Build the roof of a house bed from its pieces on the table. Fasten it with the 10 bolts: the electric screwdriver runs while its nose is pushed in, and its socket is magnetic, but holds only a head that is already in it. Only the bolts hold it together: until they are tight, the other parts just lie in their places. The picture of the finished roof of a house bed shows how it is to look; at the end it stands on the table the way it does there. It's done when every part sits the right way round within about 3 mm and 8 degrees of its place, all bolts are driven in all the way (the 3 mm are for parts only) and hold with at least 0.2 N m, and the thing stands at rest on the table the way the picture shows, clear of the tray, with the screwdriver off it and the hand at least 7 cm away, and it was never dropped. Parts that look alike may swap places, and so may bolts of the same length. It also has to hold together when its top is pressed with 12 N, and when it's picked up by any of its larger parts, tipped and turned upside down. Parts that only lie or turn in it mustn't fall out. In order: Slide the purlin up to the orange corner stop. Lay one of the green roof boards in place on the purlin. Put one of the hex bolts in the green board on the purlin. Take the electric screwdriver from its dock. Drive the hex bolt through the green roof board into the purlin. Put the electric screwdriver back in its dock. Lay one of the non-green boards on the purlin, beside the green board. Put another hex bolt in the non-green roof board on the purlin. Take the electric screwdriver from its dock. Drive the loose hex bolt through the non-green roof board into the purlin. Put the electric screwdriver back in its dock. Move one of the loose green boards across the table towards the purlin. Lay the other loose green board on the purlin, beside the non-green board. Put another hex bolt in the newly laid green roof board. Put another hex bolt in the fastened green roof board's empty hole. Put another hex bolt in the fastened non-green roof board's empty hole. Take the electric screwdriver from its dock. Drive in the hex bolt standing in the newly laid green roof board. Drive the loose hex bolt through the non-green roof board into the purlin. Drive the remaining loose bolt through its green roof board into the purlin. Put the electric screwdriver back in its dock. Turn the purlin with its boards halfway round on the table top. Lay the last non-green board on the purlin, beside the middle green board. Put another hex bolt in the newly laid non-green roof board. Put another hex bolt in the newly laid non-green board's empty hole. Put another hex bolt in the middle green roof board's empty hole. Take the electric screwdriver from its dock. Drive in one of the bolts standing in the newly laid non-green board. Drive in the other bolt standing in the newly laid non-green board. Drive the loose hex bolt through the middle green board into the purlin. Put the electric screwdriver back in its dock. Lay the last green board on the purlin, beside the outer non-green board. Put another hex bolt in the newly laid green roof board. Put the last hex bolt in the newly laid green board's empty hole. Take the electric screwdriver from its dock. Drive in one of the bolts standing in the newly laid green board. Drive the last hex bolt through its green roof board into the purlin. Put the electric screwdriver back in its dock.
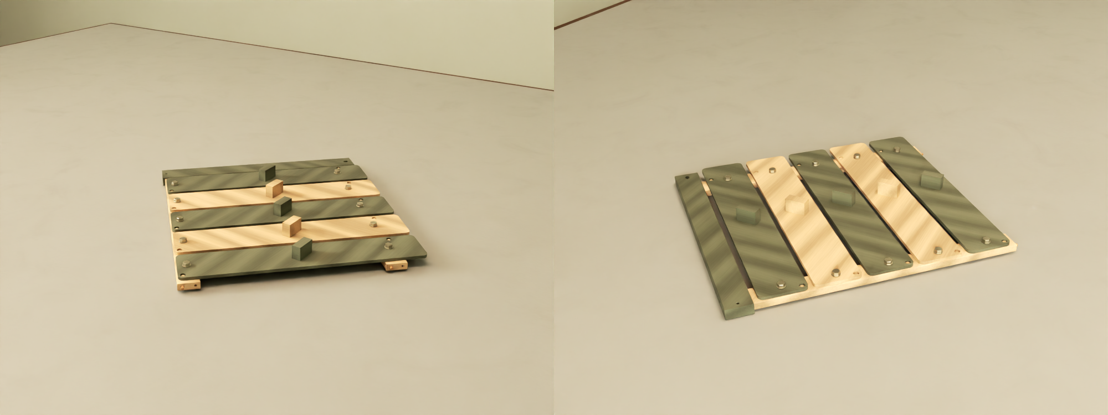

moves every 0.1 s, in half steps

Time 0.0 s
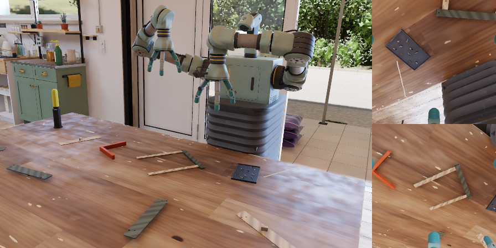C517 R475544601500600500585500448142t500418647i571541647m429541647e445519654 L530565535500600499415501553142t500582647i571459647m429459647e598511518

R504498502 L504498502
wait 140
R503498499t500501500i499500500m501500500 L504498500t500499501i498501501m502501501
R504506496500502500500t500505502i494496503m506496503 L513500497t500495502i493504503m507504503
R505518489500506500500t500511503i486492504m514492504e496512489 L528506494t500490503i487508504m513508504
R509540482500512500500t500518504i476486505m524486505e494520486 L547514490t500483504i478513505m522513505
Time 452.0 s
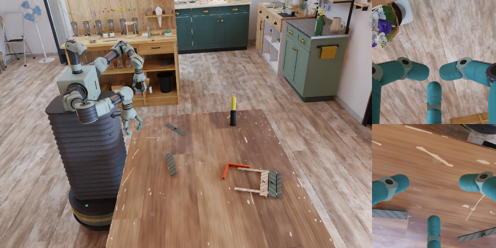C531 R408735630500600499524501597064t500460642i535520642m465520641e372672571 L406736775501600499403501476015t500516633i513493633m486492633e368665835

B524448504
B523450504
B519458503
B513470503
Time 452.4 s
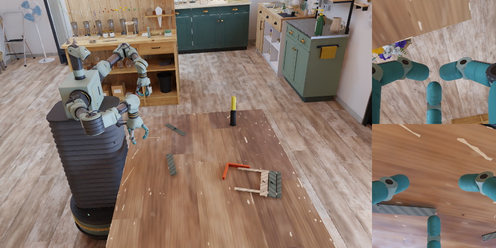C531 R419736609499600501523500597064t500460642i535520642m465520641e383672551 L415735754500600501403500475015t500516633i513493633m486492633e376665815

B507485502
hold
hold
hold
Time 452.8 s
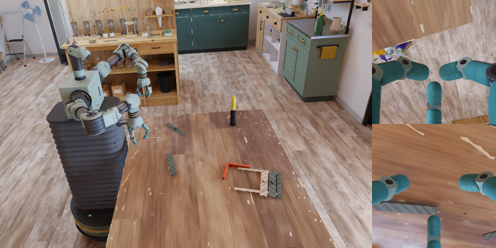C531 R420735610500600500523500597064t500460642i535520642m465520641e386672548 L415736755501600500403501475015t500516633i513493633m486492633e376665812

hold
hold
hold
hold
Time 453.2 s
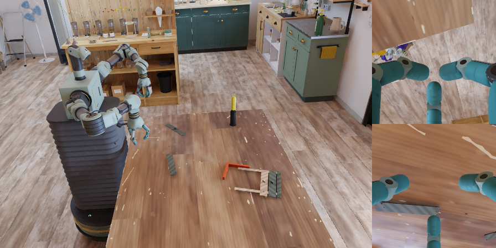C531 R420736608499600500523500597064t500460642i535520642m465520641e386672548 L416735753500600500403500475015t500516633i513493633m486492633e377665811

hold
hold
hold
hold
hold
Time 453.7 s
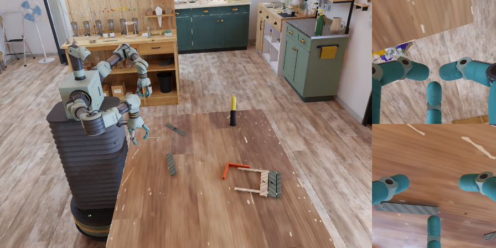C531 R420736609499600500523500597064t500460642i535520642m465520641e386672548 L416735754501600500403501475015t500516633i513493633m486492633e377665811

hold
Li501499500
L501498495t500501500
L510500485500498500500
L523506468500494500500t500503500i502499500m498498500
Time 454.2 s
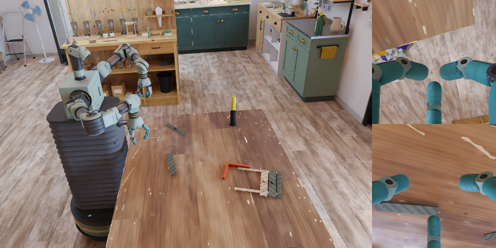C531 R420736609499600500523500597064t500460642i535520642m465520641e386672548 L417736752501600500403501474016t500516633i514492633m486492633e379665810

L539512448500490500500t500501500i501500500m499499500
L552518429500488500500t500504500i504498500m496497500
L562518416500486500500t500501500i501499500m499500500
L567518411499486498500t500506500i505497500m494497500
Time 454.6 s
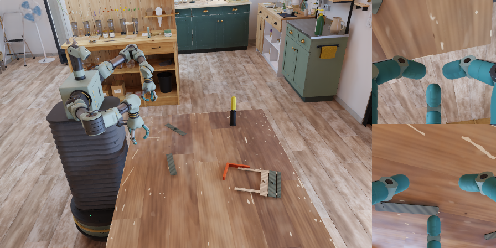C531 R420736609499600500523500597064t500460642i535520642m465520641e386672548 L427739739500600500406500466023t500520633i517490633m484490633e393664800

L567516411499484498500t500502500i502499500m498499500
L567518411499484498500t500507500i506496500m494496500
L568518410499484498500t500502500i502499500m498499500
L570518409499486498500t500507500i506496500m494496500
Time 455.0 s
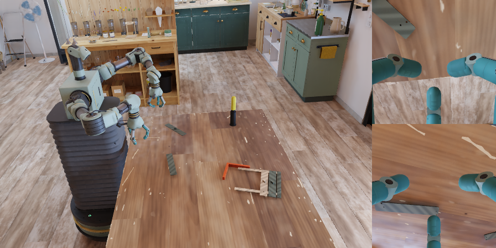C531 R420736609499600500523500597064t500460642i535520642m465520641e386672548 L441743722500600500410500456033t500525633i521488633m479488633e408667784

L571516411499484498500t500502500i502499500m498499500
L569516412499484498500t500507500i507496500m494496500
L569520415499484498500t500501500i502499500m498499500
L569520415499486498500t500505502i506496504m493497504
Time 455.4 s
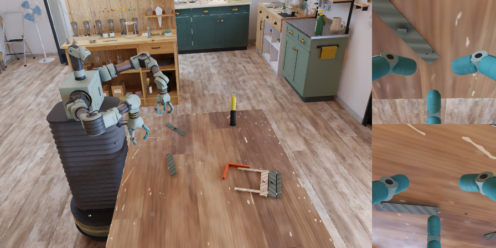C531 R420736609499600500523500597064t500460642i535520642m465520641e386672548 L454747705500600500415500447044t500530633i526485633m474485633e419670766

L570520414499486498500t500504503i503498501m497499501
L568518417499486498500t500506505i506497505m494497505
L561516426499486498500i502499502m498498502
L548510443501490497500t500504504i504498504m496498504
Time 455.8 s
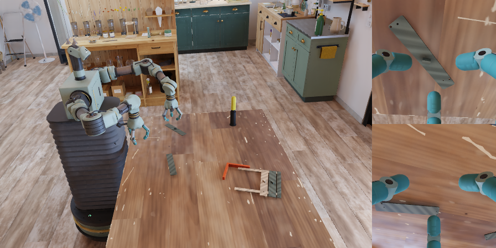C531 R420736608499600500523500597064t500460642i535520642m465520641e386672548 L467751689500600500420500440056t500536638i531482638m469482637e425676745

L532506463501492497500t500501501i502499502
L518502483t500501501
hold
hold
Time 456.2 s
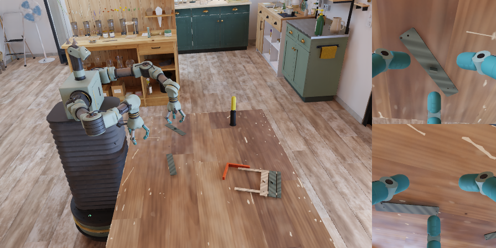C531 R420736609499600500523500597064t500460642i535520642m465520641e386672548 L471752685500600501422501438060t500538640i533481639m467481639e426678737

L497498502
hold
hold
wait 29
Lt500499499i499501499m501500499
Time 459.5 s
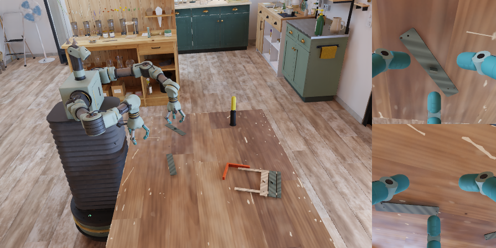C531 R420736609499600500523500597064t500460642i535520642m465520641e386672548 L471752685501600501422501438060t500538640i533481639m467481639e426678737

L498500504499494498500
L498502508499486498500t500498498i497501497m503501497
L496508516500472500500t500498499i498501500m502501500
L494514522500458500500t500495498i493504498m507504498
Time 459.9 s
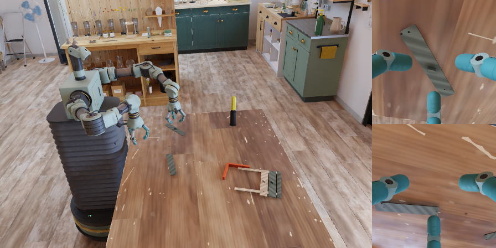C531 R420736609499600500523500597064t500460642i535520642m465520641e386672548 L471753687501600501430501429055t500535638i531482638m469482638e426678739

L493522527500444500500t500490497i487508496m513507496
L492526530499436498500t500488495i484509493m516509493
L491528533499430498500t500490495i487508493m513508493
L492526534499428498500t500491492i490506490m511506490
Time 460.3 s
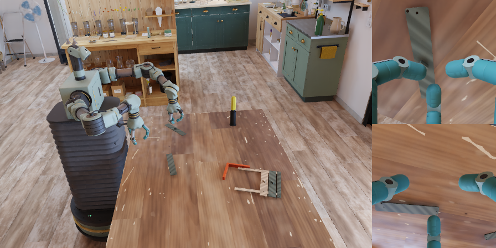C531 R420736609499600500523500597064t500460642i535520642m465520641e386672548 L469758692501600501465501406021t500522632i514492631m485492631e425682744

L491526533500428500500t500492493i492505492m508505492
L491526533500428500500t500500502i505497504m495497504
L491528533500428500500t500503505
L491530533499430498500t500502504i506496506m494496506
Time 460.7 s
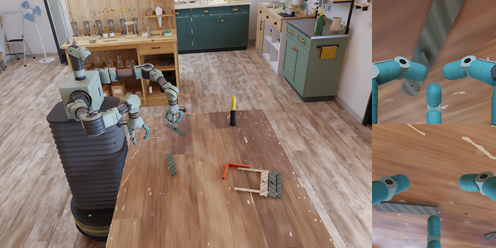C531 R420736609499600500523500597064t500460642i535520642m465520641e386672548 L468764698501600501512501401022t500520632i516491632m484491632e425686750

L493532527499438498500t500500501m498499502
L492538523500450500500
L495542515500466500500
L497544511500480500500
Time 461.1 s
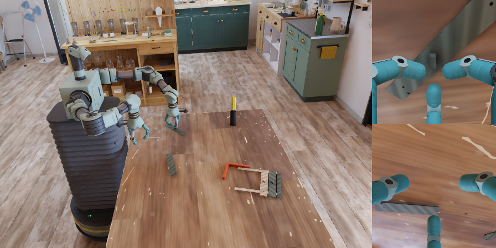C531 R420736609499600500523500597064t500460642i535520642m465520641e385672548 L467772702501600501541501409023t500520632i517490632m483490633e424692753

L499538505
L498530504
L498516501
L498508501
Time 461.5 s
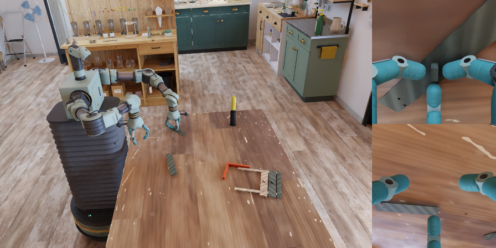C531 R420736609499600500523500597064t500460642i535520642m465520641e385672548 L467777702501600501543501410023t500520632i517490632m483490633e423696753

hold
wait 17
L497498502
L496500500
L494502501
